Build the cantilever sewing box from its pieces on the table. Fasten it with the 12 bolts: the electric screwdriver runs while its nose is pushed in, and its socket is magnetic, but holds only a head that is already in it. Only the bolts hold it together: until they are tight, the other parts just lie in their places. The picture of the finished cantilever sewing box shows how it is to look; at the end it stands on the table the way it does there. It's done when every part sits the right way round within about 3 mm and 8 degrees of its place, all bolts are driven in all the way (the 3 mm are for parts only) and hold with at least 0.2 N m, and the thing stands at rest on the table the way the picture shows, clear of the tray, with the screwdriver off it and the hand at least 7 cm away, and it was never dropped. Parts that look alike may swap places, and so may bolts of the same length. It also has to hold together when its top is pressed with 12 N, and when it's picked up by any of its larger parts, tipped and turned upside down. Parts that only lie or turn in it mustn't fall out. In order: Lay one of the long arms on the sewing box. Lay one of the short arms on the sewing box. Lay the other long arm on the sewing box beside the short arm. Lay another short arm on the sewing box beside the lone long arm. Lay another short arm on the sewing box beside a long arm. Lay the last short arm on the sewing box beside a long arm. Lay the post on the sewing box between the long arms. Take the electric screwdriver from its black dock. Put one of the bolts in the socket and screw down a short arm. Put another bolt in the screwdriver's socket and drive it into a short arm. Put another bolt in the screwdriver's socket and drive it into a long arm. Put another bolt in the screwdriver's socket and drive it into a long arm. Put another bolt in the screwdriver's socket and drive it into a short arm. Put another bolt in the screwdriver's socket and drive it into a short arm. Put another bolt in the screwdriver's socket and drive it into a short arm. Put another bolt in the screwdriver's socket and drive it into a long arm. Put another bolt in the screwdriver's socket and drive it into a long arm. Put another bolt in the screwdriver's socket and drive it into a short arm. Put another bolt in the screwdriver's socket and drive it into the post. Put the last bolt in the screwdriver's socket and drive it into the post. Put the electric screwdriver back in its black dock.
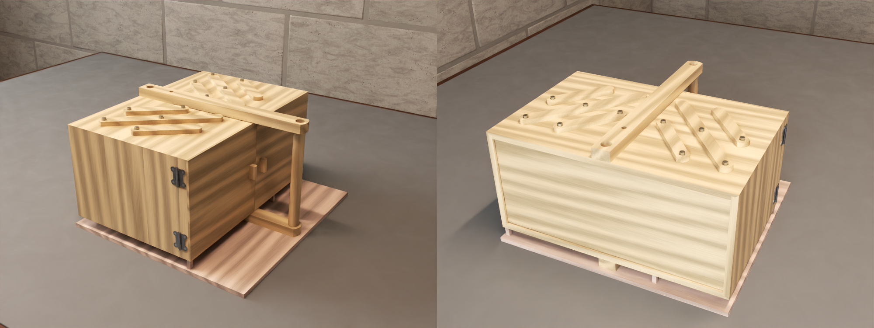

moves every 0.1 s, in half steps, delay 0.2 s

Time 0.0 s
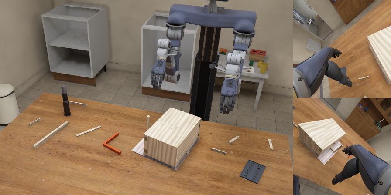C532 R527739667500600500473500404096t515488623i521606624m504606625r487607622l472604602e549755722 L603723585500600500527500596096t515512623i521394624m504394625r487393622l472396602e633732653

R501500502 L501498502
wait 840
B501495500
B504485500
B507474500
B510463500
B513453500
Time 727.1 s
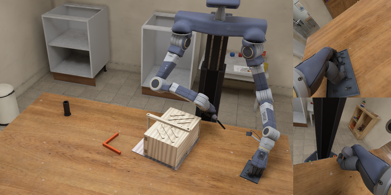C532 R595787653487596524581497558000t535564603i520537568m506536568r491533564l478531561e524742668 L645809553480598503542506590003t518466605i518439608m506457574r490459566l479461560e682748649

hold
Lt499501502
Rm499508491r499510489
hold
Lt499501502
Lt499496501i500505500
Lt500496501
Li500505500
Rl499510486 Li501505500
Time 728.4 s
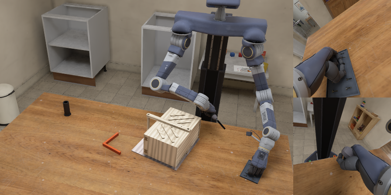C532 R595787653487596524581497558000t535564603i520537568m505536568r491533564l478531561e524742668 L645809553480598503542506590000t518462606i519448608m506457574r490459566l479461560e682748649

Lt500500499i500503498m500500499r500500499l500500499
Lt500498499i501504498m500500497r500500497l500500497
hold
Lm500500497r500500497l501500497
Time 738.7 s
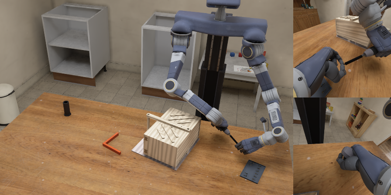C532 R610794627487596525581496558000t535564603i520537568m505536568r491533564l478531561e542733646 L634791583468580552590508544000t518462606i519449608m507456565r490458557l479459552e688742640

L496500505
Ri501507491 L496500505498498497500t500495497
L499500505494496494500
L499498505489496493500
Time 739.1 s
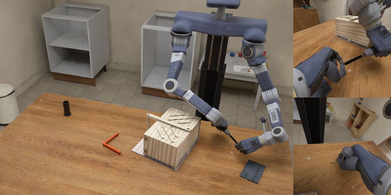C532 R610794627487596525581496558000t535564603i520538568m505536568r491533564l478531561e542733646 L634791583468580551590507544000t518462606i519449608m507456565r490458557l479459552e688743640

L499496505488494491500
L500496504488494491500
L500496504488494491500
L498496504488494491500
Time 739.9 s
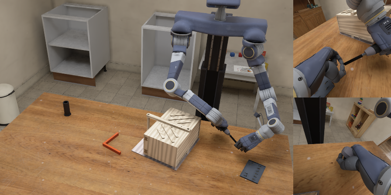C532 R610794627487596525581496558000t535564603i520537568m505536568r491533564l478531561e542733646 L634791583475590535586504550000t518462606i519449608m507456565r490458557l479459552e687747650

L499498503504502491500
L498498501507504489500
Rm501508491 L498500501505504493500
L500500500501502497500
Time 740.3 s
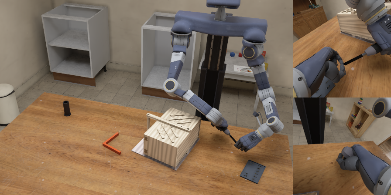C532 R610794627486596525581496558000t535564603i520537568m505536568r491533564l478531561e542733646 L635791583478591534586502550000t518462606i519449608m507456565r490458557l479459552e687746650

L502500499498498504500
L502498496496498505500
Rm500508491 L502500496496498505500
L503500498498498504500
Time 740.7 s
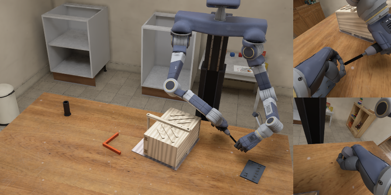C532 R610794627486596525581496558000t535564603i520537568m506536568r491533564l478531561e543733646 L635791582478591535587501550000t518462606i519449608m507456565r490458557l479459552e687746650

Le507496496
Rm499508491
hold
hold
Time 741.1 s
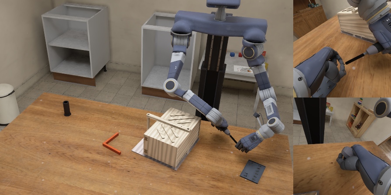C532 R610794627486596525581496558000t535564603i520537568m506536568r491533564l478531561e543733646 L635791581476591534586503551000t518462606i519449608m507456565r490458557l479459552e687746650

hold
hold
hold
hold
hold
hold
Ri501508491
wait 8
Rm500508491
hold
hold
hold
hold
hold
Li500502499
Rl500510485
hold
hold
hold
hold
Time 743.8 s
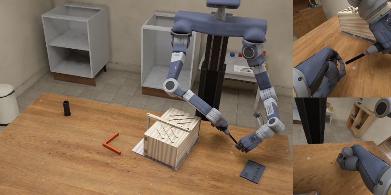C532 R610794627486596525581496558000t535564603i520538568m505536568r491533564l478531561e542733646 L635791581476591534586503551000t518462606i519449608m507456565r490458557l479459552e688746650

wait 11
Rl499510486
hold
hold
hold
hold
hold
Ri502508492
hold
hold
hold
hold
Ri501507491
Rl500511486
hold
Ri500508491
hold
Lt500498499i500501500
Lt500501500i500499500
Lt500502500i500498500
Lt500503500i500497500
Lt500504500i499496500
Lt500505500i499492500m500500502r500500502l500501502
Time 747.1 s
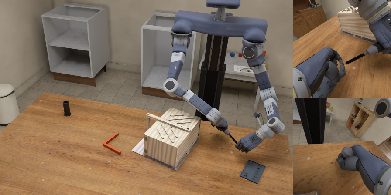C532 R610794627486596525581496558000t535564603i520538568m505536568r491533564l478531561e542733646 L635791581476591534586503551000t518463606i519448608m507456565r490458557l479459552e688746650

Lt500502500m500501505l500500503
Lm500500505r500502506l500501503
Lm500500506
Lm500500505r500499503l500500502
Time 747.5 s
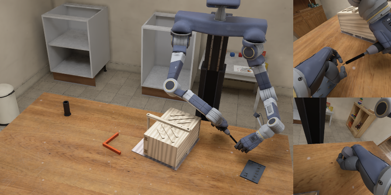C532 R610794627487596525581496558000t535564603i520538568m505536568r491533564l478531561e542733646 L635791581476591534586503551004t518467606i518439608m507456569r490459560l478459555e688746650

L498496501m500500502r500500502l500500502
Ri501507491l499510486 L500494500m500500502r500500502
R498496504 L502490499l500500502
R495496507 L503484498r500500502
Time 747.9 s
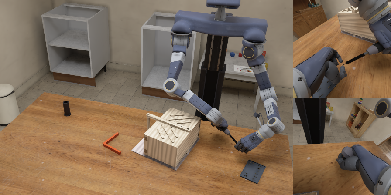C532 R610794627487596525581496558000t535564603i520538568m505536568r491533564l478531561e542733646 L635791581476591534586503551004t518467606i518439608m507456573r490459564l478460557e688746650

R494492513499502498500 L502476496
R493488516499504498500 L502470496l501501501
R495482512502512499500 L502466499
R500476507503520498500 L501464502
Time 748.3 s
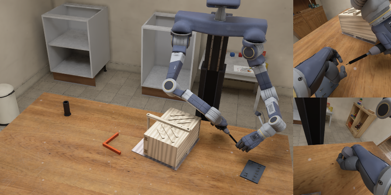C532 R609793629487596525582496557000t535564603i520537568m505536568r491533564l478531561e541734647 L636787580476591534586504551004t518467606i518439608m507456574r490459566l478460559e689745649

R505466497504530495500e478504513 L501462502
R510456485508538493500 L500460500
R513446474510544494500 L498460501
R511440468512548493500 L498460501
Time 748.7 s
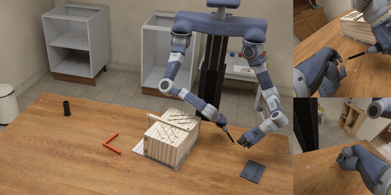C532 R610786628496595532592491537000t535564603i520537568m505536568r491533564l478531561e535735651 L637778579476591533586504551004t518467606i518439608m507456574r490459567l479461559e691743647

R508434463513550490500 L500460500
R505430460515548489500 L499462503
R501426458515548489500e479500508 L499462503502502499500e516486484
R495422456514548488500 L500462500
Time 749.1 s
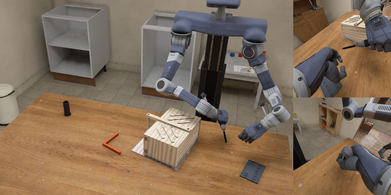C532 R613773621513591539599484504000t535564603i520537568m505536568r491533564l478531561e532737654 L637771579477591534586503551004t518467606i518439608m507456574r490459567l479461559e692742646

R488420451515546486500 L502470499
R484420452518546483500 L501478497
R476422451518544483500m501508491 L501492497
R470424453518544483500e481498511 L502506499501500497500
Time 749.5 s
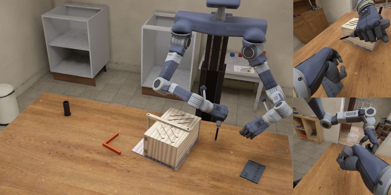C532 R613756610536583542591477466000t535564603i520537568m505536568r491533564l478531561e528737656 L637764579477591535586503550004t518467606i518439608m507456574r490459567l479461559e695740643

R463424452517544481500 L502518499
R457426453517542478500 L500526500
R452432456519540477500m500508491 L500532500500502500500
R448436458518540476500l499510485 L500536500
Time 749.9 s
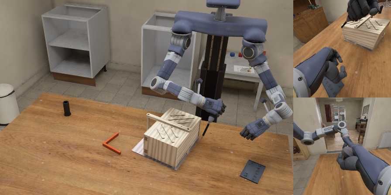C532 R606737597565567536567472431000t535564603i520538568m506536568r491533563l478531561e524738661 L638767578478591535587501550004t518467606i518439608m507456574r490459567l479461559e694740642

R443442461517538474500 L500536500
R436448465517536474500m499508491 L500536500
R429458469516536472500e492512530 L500536500501500497500
R427466473513536471500 L498534501
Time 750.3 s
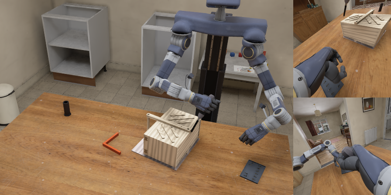C532 R596724588583550524541473413000t535564603i520537568m506536568r491533563l478531561e523740665 L638774577478591535587501549004t518467606i518439608m507456574r490459567l479461559e693741643

R432478479511530475500 L498532501500500500500
R444492487509524479500l500511486 L500532500e498498497
R460502491507516484500 L502528499500500500500
R475508496504510491500 L503520498
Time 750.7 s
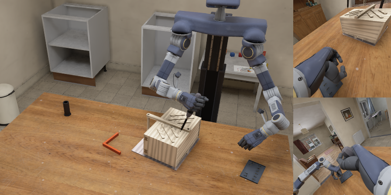C532 R579717581596527504510478403000t535564603i520537568m505536568r491533563l478531561e524745674 L638783577479591536587500549004t518467606i518439608m507456574r490459567l479461559e691742643

R488512500502506496500 L500514500
R497512502 L500508500
R499508503
R499502503 L499500503
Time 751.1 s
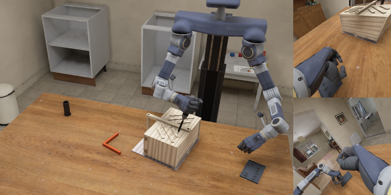C532 R576720580598521499504480402000t535564603i520537568m505536568r491533563l478531561e526746677 L638787576479591536587500549004t518467606i518439608m507456574r490459567l479461559e691742642

R499500503500500504500r499511490
R499502503
hold
hold
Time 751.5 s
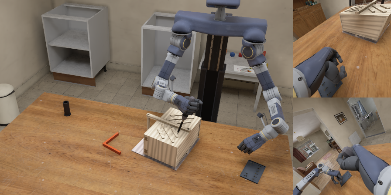C532 R576721580597523499504481402000t535564603i520537568m505536568r491533564l478531561e526746677 L638787576479591536587500549004t518467606i518439608m507456574r490459567l479461559e690742642

hold
hold
hold
hold
